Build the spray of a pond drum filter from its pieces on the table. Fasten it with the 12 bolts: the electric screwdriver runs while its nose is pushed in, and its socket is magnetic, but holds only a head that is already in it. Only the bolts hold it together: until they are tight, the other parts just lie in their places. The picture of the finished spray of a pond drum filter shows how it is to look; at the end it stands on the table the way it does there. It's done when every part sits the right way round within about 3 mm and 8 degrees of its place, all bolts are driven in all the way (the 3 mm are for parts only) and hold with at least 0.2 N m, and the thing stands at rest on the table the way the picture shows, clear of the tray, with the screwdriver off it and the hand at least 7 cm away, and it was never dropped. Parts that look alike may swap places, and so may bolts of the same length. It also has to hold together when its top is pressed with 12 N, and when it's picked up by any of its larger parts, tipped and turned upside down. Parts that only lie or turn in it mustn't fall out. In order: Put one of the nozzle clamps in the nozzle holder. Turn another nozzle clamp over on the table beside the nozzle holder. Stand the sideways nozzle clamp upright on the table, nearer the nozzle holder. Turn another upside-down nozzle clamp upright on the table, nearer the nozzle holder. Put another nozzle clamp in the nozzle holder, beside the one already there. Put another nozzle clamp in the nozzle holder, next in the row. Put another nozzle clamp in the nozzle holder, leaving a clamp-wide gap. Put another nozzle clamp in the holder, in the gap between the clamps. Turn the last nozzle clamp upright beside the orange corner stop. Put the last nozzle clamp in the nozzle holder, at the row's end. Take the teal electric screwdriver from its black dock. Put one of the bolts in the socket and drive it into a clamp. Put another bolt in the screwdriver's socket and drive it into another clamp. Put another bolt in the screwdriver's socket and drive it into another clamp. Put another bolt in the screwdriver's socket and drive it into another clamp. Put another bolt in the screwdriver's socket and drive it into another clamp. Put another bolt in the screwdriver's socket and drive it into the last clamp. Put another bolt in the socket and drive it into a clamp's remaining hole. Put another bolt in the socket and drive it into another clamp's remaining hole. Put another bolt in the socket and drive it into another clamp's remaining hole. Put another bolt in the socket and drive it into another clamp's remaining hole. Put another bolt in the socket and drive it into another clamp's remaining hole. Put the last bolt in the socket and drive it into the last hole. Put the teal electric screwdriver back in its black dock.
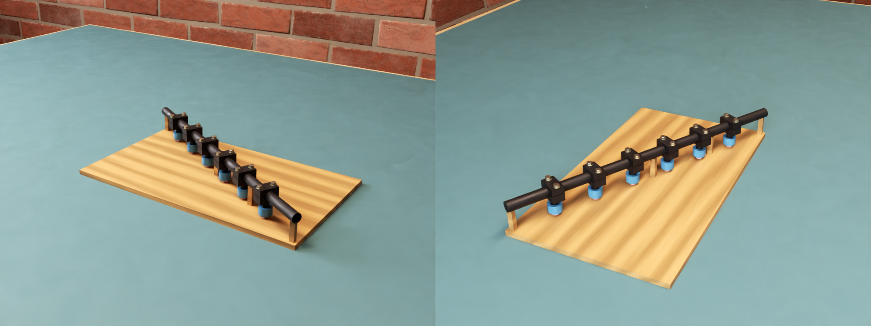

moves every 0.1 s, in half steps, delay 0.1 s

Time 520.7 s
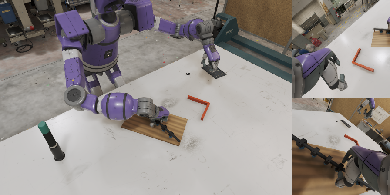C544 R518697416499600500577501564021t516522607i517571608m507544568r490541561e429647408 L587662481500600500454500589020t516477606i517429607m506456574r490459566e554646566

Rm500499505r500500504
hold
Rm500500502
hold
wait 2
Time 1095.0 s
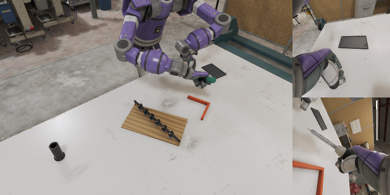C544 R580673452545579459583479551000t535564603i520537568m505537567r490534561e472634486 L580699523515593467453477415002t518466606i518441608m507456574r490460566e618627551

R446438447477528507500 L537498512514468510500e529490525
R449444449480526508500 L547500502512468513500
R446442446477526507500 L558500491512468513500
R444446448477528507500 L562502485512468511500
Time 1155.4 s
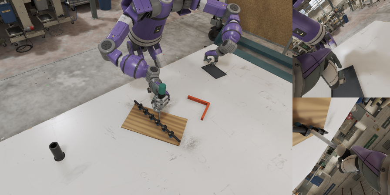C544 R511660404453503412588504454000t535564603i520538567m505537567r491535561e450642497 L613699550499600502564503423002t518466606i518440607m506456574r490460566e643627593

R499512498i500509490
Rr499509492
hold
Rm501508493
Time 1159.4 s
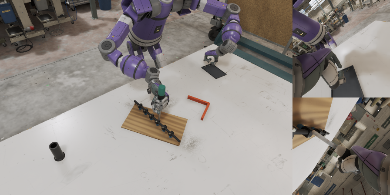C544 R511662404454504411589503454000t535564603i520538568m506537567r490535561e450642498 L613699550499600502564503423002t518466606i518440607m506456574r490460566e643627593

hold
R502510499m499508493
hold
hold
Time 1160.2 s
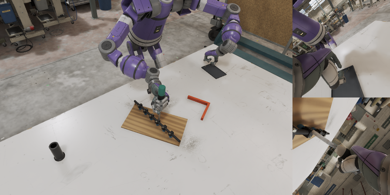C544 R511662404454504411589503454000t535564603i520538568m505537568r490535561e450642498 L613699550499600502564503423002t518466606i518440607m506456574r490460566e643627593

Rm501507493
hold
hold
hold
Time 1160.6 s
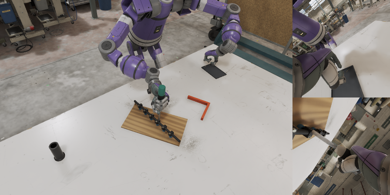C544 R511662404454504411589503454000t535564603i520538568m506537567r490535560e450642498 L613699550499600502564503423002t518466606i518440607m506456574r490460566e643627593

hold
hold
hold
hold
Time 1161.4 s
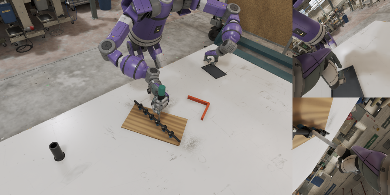C544 R511662404454504411589503454000t535564603i520538568m506537567r490535560e450642498 L613699550499600502564503423002t518466606i518440607m506456574r490460566e643627593

hold
hold
hold
hold
hold
Rm499508493
hold
hold
hold
Rm500508493
hold
hold
hold
hold
Rm501508493
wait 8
Rm500508493
hold
hold
hold
hold
hold
hold
hold
Rr500510493
Rm499508493
hold
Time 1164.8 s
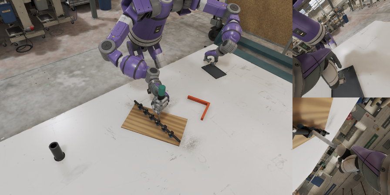C544 R511662404454504411589503454000t535564603i520538568m506537567r491535560e450642498 L613699550499600502564503423002t518466606i518440607m506456574r490460566e643627593

hold
hold
hold
hold
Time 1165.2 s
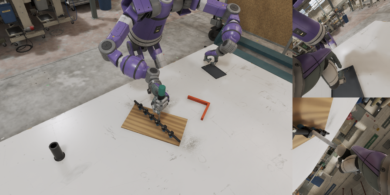C544 R511662404454504412589503454000t535564603i520538568m505537567r491535561e450642498 L613699550499600502564503423002t518466606i518440607m506456574r490460566e643627593

Rm500508494
hold
hold
Rm501508493r499509492
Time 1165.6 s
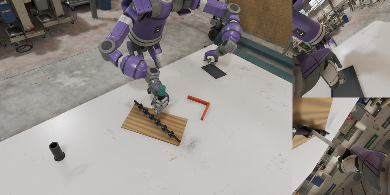C544 R511662404454504412589503454000t535564603i520538568m505537567r491535561e450642498 L613699550499600502564503423002t518466606i518440607m506456574r490460566e643627593

hold
hold
Ri501509490
hold
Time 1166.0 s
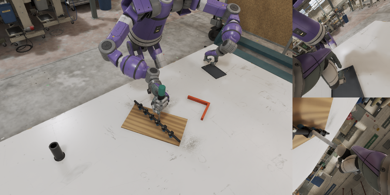C544 R511662404454504412589503454000t535564603i520538568m506537567r491535560e450642498 L613699550499600502564503423002t518466606i518440607m506456574r490460566e643627593

hold
hold
Rm500508493
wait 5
R506506500498502507500 L502504501
R513502500497500511500 L506508505
R523500501498500521500m499508493 L511514507
R532498503497500530500 L512518511
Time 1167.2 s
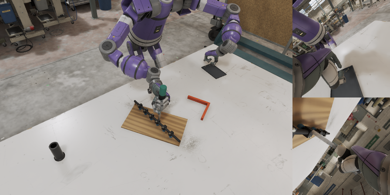C544 R512662404453502412588507454000t535564603i520538568m506537567r491535560e451642497 L614700551499600502563503423002t518466606i518440607m506456574r490460566e643628593

R539498503496500535500 L511520509
R541502504496500535500r499510493 L508520506
R539504503496500535500e539502484 L505516503
R534504502497500530500 L502510501
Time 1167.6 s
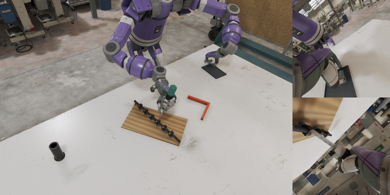C544 R519660405454491411585525454000t535564603i520538568m505537567r490535560e458643494 L616704552499600502564503423002t518466606i518440607m506456574r490460566e643629595

R524500503498500521500m500508493
R515496502498500513500 L500504500
R513484500 Li499499502
R513472500
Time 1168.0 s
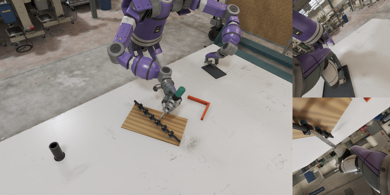C544 R525660405457482412580538453000t535564603i520538568m505537567r490535561e463643492 L616705552499600503564503423002t518466606i519441607m506456574r490460566e643629595

R513470500m501508493
R510478499
R506488500
R504494499 Li499498502
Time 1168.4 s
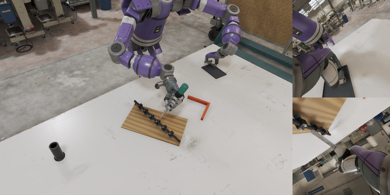C544 R527655405457481412579539453000t535564603i520538568m506537567r490535561e464642491 L616704552499600503563503423002t518466606i518441607m506456574r490460566e643629595

Ri501508489 Li499498503
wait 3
Rm499508493 L500504500
L500502500
Li499497503
hold
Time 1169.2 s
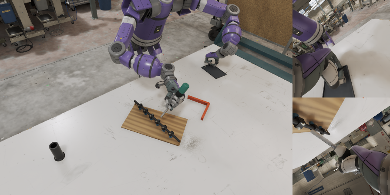C544 R527655405457481412579539453000t535564603i520538568m505537567r490535561e464642491 L616704552499600503563503423002t518466606i518441608m506456574r490460566e643629595

hold
hold
Rm500508493
Li499497502
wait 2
Le494534514
Lt500499500i500501500
L500504500t500497499i501504498m500500499r500500499
Lt500495498i501506498m500500497r500500497
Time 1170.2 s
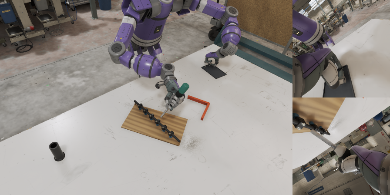C544 R527655405457481412579539453000t535564603i520538568m505537567r490535561e464642491 L616704552498600502563503423002t518466606i518441608m506456574r490460566e643633596

Rm501508493r500509492 L501504498t500495498i501505498m500500497
L503502497m500500497r500500497
Lt500498499i500502499m500500497r500500497
L503502497t500503502i499496502m500500502r500500504
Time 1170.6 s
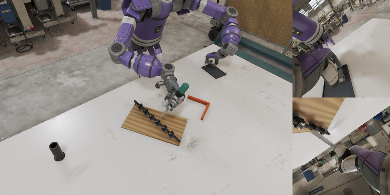C544 R527655405457481412579539453000t535564603i520538568m506537567r491534560e464642491 L617705552499600503564503423000t518461604i519446606m506457570r490459563e642634596

L502502493m500499503
Rr499510493 L503502491m500499503r500500504
Rm499508493 L503504489m500500502
L503504491i500499502
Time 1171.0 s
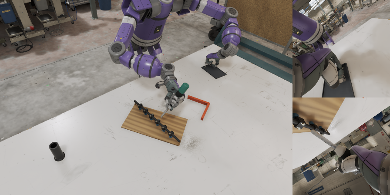C544 R527655405457481412579539453000t535564603i520538568m506537567r491534560e464642491 L617705551499600503564503423000t518463606i519443607m507456572r490460566e642634595

L506502492
L508502491m500500501
L509504489
L509504489
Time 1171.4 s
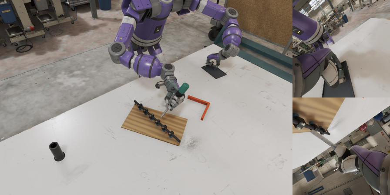C544 R527655405457481412579539453000t535564603i520538568m505537567r491535560e464642491 L618705549498600503564503423000t518464606i519441609m507456574r490460566e642634593

L510502491
L508502491
L508502493i499500500
L505502494t500502500i499497500
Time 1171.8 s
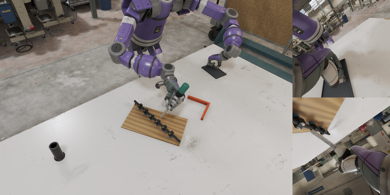C544 R527655405457481412579539453000t535564603i520538568m505537567r491535560e464642491 L620705547498600503564503423000t518464606i519442608m507456574r490460566e641634591

Rr498510493 L503502497
Li499497500
Li499497501
Lt500501501
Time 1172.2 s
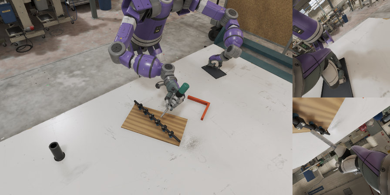C544 R527655405457481412579539453000t535564603i520538568m505537567r490535560e464642491 L621705546499600503564503423002t518465606i518440607m507456574r490460566e641634591

hold
Rm501508494r500510493 Lt500501501
Li499499501
hold
Lt499502500
Rm500508493 L500496500i499500501
L500490500
L495480497t500499500i500501500
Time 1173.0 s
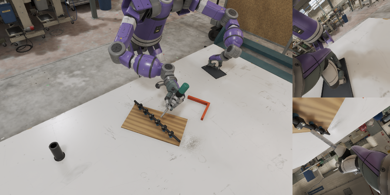C544 R527655405457481412579539453000t535564603i520538568m506537567r491535561e464642491 L621705546499600502563503423004t517467606i518439608m507456574r490460566e641634591

L489472493i500501499
L489474491
Rm499508493 L489482491
hold
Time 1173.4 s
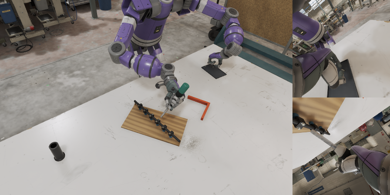C544 R527655405457481412579539453000t535564603i520538568m506537567r491535561e464642491 L619700545499600502564503423003t517466606i518439608m507456574r490460566e641633590

L497496497
hold
L500500500
hold
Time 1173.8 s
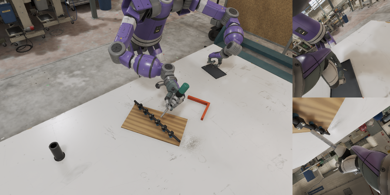C544 R527655405457481412579539453000t535564603i520538568m505537567r491535561e464642491 L618699544499600502564503423003t517466606i518439608m507456574r490460566e641632590

hold
Rr499509492
hold
Rm500508493
L500500500498500501500
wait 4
Rr499510493
Rm501508493
hold
hold
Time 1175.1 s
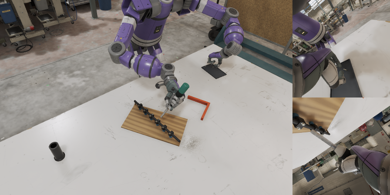C544 R527655405457481412579539453000t535564603i520538568m505537567r490535560e464642491 L618699544498600502564502423003t517466606i518439608m507456574r490460566e641632590

hold
Rm500508493
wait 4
Rm499508493
hold
L499500502t500501500
L493500504500502500500
L486500509500508500500
L472500517500516500500
L458500526500522500500e500498500
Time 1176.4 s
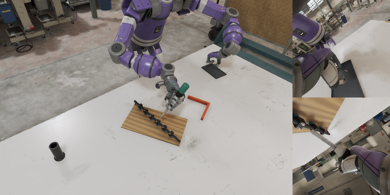C544 R527655405457481412579539453000t535564603i520538568m505537567r490535560e464642491 L616699545499600502560502420004t517467606i518440608m507456574r490460566e641633590

Rm500508493 L449500530500528500500
L448500528501532502500
L465500521502534501500
L484500509500534500500
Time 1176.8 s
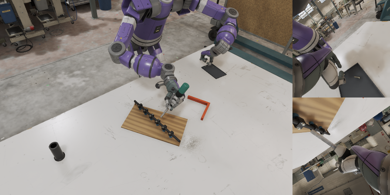C544 R527655405457481412579539453000t535564603i520538568m505537567r490535560e464642491 L606699551499600502542502409004t517467606i518439608m507456574r490460566e641633590

L513500494500534500500
L533500484500532500500e498480473
L540498479502530499500e499468471
L538498480500526500500e498468473
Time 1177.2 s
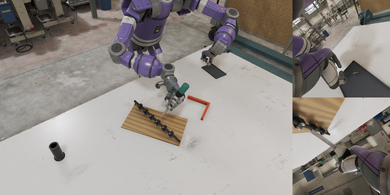C544 R527655405457481412579539453000t535564603i520538568m505537567r490535560e464642491 L610699549499600502519502402004t517467606i518439608m507456574r490460566e640632586

L526500484500518500500
Rm501508493 L518502490500512500500e498484486
Ri500508489
hold
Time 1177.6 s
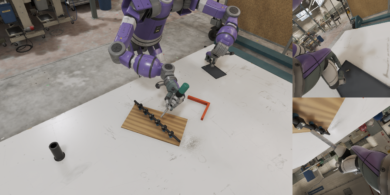C544 R527655405457481412579539453000t535564603i520538568m506537567r490535560e464642491 L615699546499600503507503400004t517467606i518439608m507456574r490460566e640627582

L500500500
Rm500508493
hold
hold
Ri501508489
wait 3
Rm499508493r500510493
hold
hold
L502502501500502500500
L507506502500504500500
Rr499510493 L511512503500508500500
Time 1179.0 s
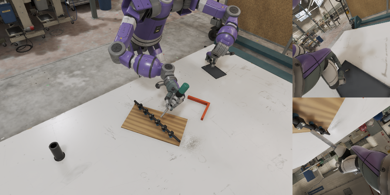C544 R527655405457481412579539453000t535564603i520538568m505537567r491535560e464642491 L615700546500600503506503400004t517467606i518439608m507456574r490460566e640626581

L513516502500510500500
Rm500508493 L513518500499508498500
L508518500
Ri501508489 L504516501500502500500
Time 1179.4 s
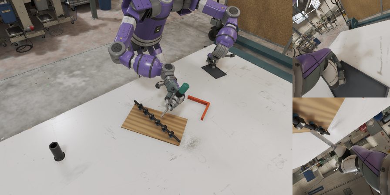C544 R527655405457481412579539453000t535564603i520538568m505537567r491535560e464642491 L618703546500600503500503400004t517467606i518439608m507456574r490460566e639628581

L501510502
L500506500
hold
hold
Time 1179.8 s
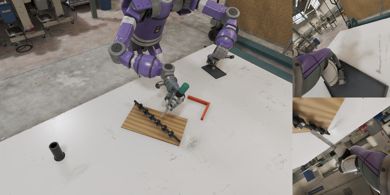C544 R527655405457481412579539453000t535564603i520538568m505537567r491535560e464642491 L618705546500600503500503400004t517467606i518439608m507456574r490460566e639629581

Rm501508493
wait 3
L499502502
hold
Rm500508493 L500502500
L500502500
Rm499508493
L500502500i500499500
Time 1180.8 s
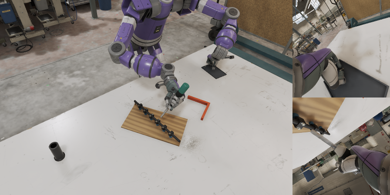C544 R527655405457481412579539453000t535564603i520538568m506537567r491535560e464642491 L618705547500600503500503400004t517467606i518440608m507456574r490460566e639629581

Rr499510493
hold
Lt501500501
Le498528513
hold
L501498502t500498499i500502499m500500499r500500499
Ri502508489 Lt500495498i501505498m500500497r500500497
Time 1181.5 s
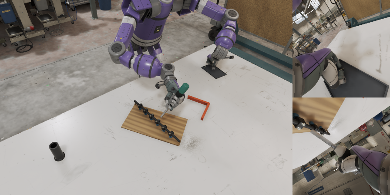C544 R527655405457481412579539453000t535564603i520538568m505537567r491535561e464642491 L618705547500600503500503400004t518466606i518439608m507456574r490460566e639632583

L500504500
Lm500500497r500500497
Rm500508493 L500498500t500498499i500502499m500500497r500500497
Li500502500m500500497r500500497
